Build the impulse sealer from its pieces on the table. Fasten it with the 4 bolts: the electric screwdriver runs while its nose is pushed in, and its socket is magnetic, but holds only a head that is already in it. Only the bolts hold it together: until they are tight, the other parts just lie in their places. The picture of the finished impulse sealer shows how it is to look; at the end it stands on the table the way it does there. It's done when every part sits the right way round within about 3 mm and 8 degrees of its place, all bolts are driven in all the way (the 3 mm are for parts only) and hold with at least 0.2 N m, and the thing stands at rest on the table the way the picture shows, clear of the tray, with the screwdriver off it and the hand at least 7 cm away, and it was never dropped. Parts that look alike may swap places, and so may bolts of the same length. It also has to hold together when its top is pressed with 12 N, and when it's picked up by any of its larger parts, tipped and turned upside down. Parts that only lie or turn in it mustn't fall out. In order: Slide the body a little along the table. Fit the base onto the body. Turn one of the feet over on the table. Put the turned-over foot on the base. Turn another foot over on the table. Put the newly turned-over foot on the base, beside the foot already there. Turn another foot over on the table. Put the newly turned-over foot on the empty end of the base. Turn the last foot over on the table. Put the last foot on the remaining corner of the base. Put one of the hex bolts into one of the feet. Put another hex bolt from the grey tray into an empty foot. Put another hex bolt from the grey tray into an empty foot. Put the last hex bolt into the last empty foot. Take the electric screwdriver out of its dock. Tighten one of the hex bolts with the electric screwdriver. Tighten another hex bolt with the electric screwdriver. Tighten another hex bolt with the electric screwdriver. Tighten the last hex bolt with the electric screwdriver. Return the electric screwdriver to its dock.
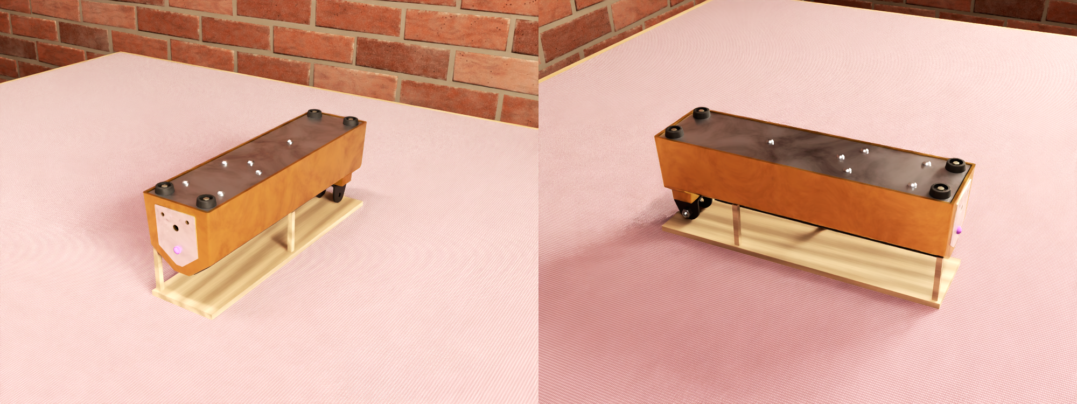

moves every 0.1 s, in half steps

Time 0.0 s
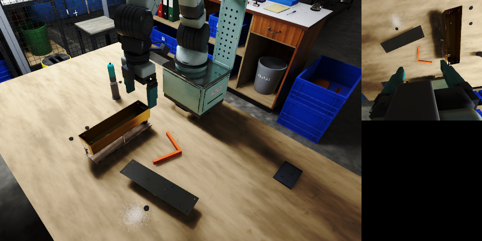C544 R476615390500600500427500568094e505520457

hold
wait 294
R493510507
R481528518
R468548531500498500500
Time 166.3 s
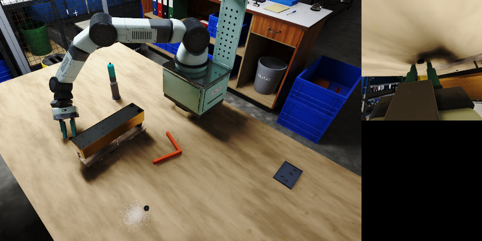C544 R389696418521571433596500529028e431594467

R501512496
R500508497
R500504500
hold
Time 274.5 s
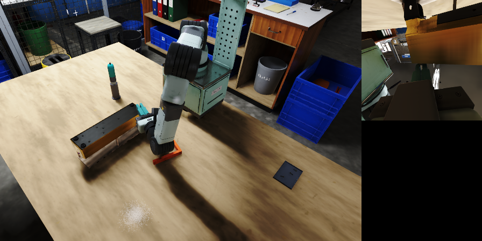C544 R463664440452496587412500452005e507588400

R501502501
R500502503
R499502501
R499500499
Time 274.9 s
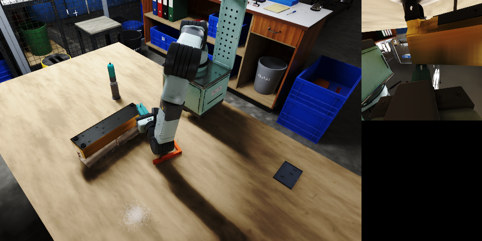C544 R463665440452497588412500452005e507588400

hold
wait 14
R500500497
R498502496
R500502497
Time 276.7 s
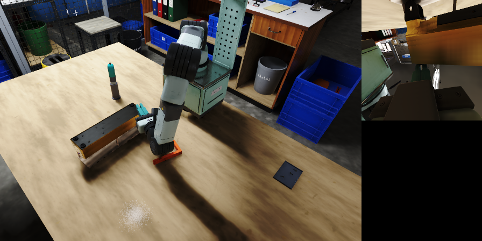C544 R463665440452496588412500452005e507588400

R501502499
R503502500
hold
R501502501
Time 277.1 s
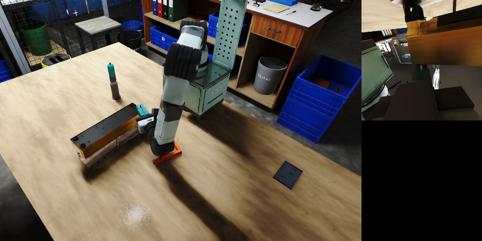C544 R463665440452496587412500452005e507588400

R500502503
R500502503
R499502501
hold
R497502500
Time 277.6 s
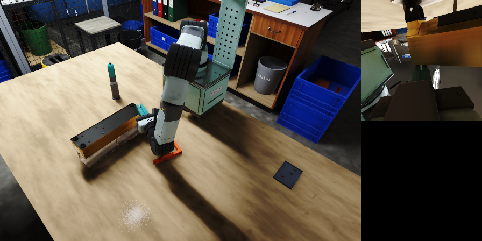C544 R463665440452496587412500452005e507588400

hold
R497502497
hold
hold
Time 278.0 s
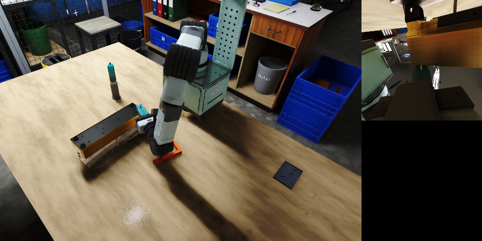C544 R463665440452496588412500452005e507589400

R500500497
R501502499
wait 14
R501502499499500499522
hold
hold
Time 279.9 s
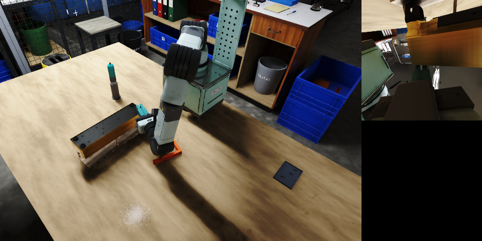C544 R463665440452496588412500452005e507588400

hold
hold
hold
R500500500
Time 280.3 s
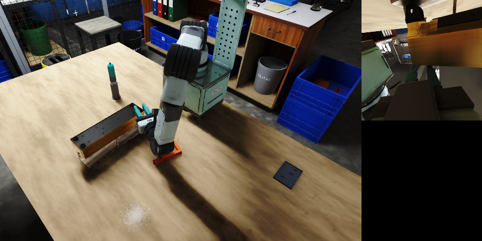C544 R463666440452497588412500452027e507588400

hold
hold
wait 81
R500496500
R501492499
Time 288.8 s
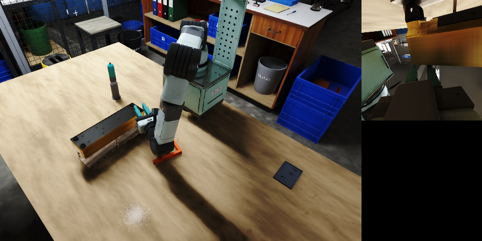C544 R463665440452497588412500452027e507588400

R507492493497498497500
R516498483493498496500
R534510466487498490500
R554522449481496485500
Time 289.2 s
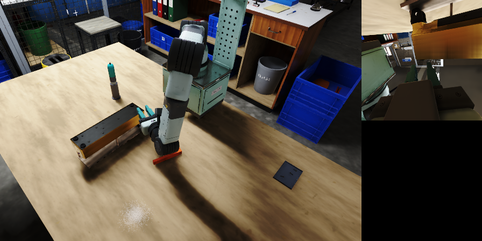C544 R469666435450506587413501450027e509584401

R569530438478494482500
R579534437477494481500
R584536437474496481500
R586534441474496481500
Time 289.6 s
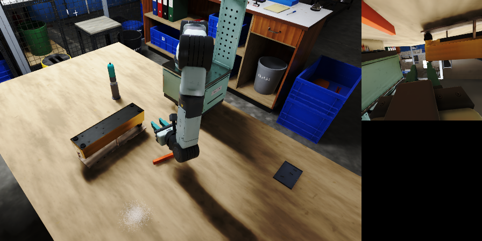C544 R485673422449527582416504446027e516581401

R587534442475494482500
R589532446477494481500
R590528448478496482500
R595526446478496482500
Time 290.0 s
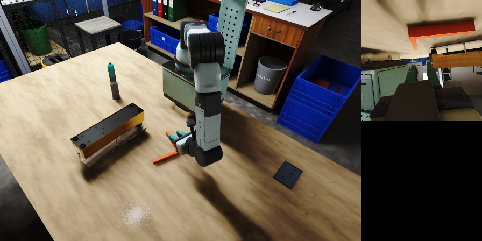C544 R502679412451545574418505443027e523579402

R596526448478496482500
R596524453480496484500
R602522456478496485500
R602522462478496485500
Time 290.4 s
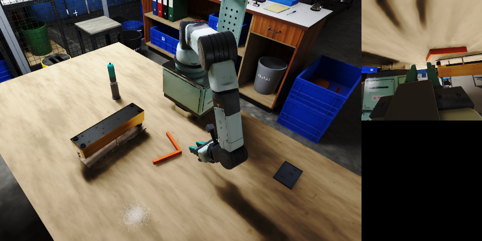C544 R526684400455563563421505439027e531579402

R601520466480496484500
R604520469480496484500
R608518470480494484500
R607514471481494485500
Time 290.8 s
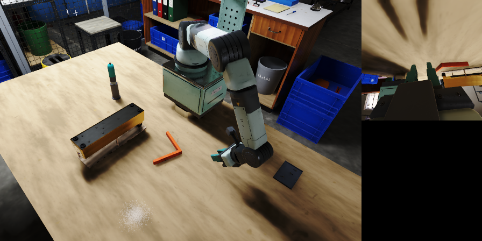C544 R546688394460575553424505435027e540579404

R604512471481496485500
R605512473481498485500
R607510477481496485500
R608510478481496485500
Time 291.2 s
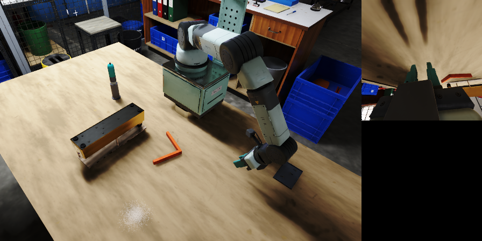C544 R572691388468586539427504432027e550581406

R611510481481496485500
R608508484481496485500
R610506488481496485500
R613506491481496485500
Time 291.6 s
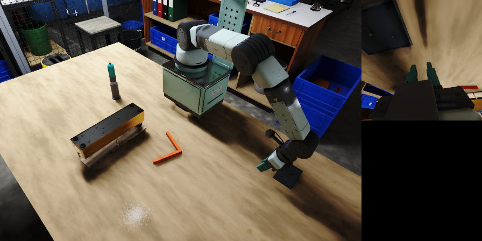C544 R595692385477594526429503430027e560584410

R612506495481496485500
R603506498481496488500
R588506500486496489500
R569508499488498489500
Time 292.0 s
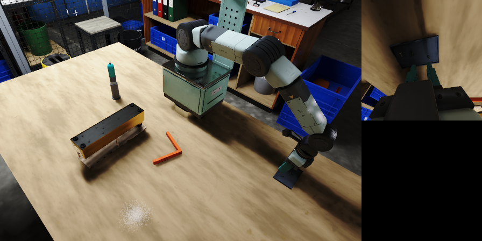C544 R616694385485598515431500427027e571588415

R542504499491498492500
R521502501
hold
hold
R500500500
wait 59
R500502500500500500497
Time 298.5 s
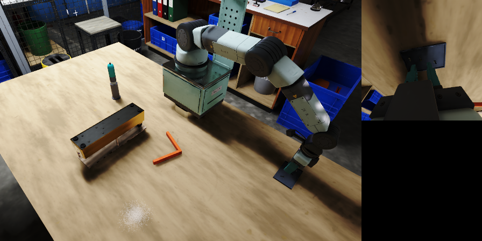C544 R620694385487599512432500427027e574589417

R500506500500500500509
R500512500
R500516500500500500497
R500514500
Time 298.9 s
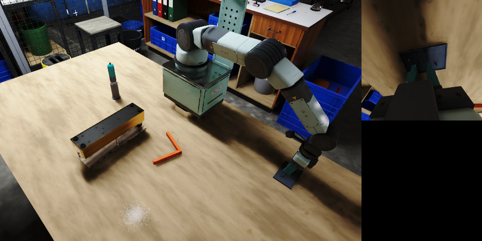C544 R620696385487598512432500427026e574591417

R500512500
R500510500
R500508500500500500497
R501506499
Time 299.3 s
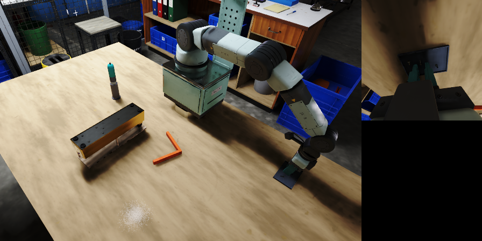C544 R620698385487598512432500427018e574593417

R501504499500500500497
R500502500
R499502501500500500497
hold
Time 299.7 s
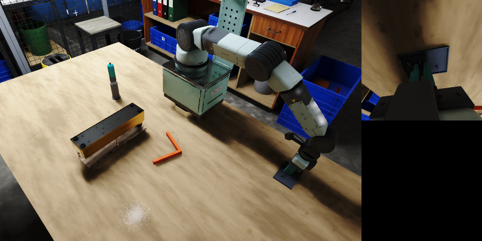C544 R620699385487599512432500427013e574593417

R500502500500500500497
hold
R500502500500500500497
hold
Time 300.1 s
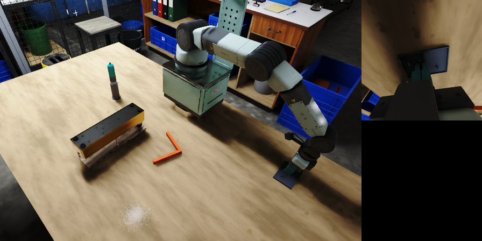C544 R620699385487599512432500427006e574593417

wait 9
R500502500500500500504
hold
hold
hold
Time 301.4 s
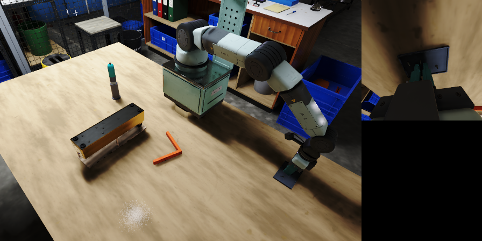C544 R620699385487599512432500427010e574593417

R499502501500500500490
hold
hold
R500502500
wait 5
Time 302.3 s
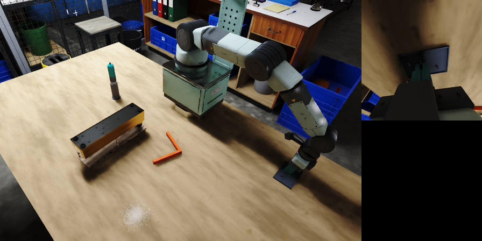C544 R620699385487599512432500427006e574593417

hold
hold
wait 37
R500500500
R500496500
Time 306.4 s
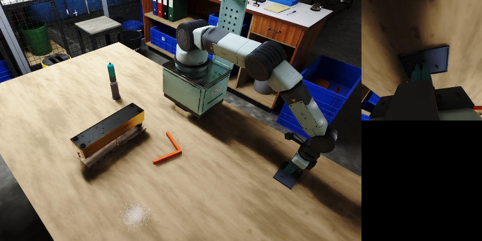C544 R620699385487599512432500427006e574593417

R493490499501498501500
R483484498
R463482498504496504500
R435482499507494510500
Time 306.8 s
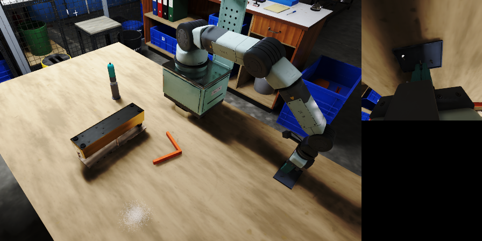C544 R615695384485598513434500425006e572589416

R414482498510492512500
R399480496513490515500
R397480496515490517500
R394478496513490518500
